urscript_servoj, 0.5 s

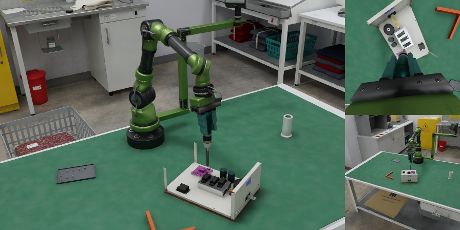R joints -29 11 -24 96 -15 75 154, 421 64 240, 17 3 -98, 15 -99 0, 31. Camera 1417 -569 905, -79 40 -46, 47 88 -4
servoj([-0.5092, 0.1960, -0.4150, 1.6760, -0.2691, 1.3149, 2.6953])
rq_move(172)

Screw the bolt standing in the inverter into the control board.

servoj([-0.5155, 0.2072, -0.4193, 1.6541, -0.2756, 1.3224, 2.7388])
rq_move(255)
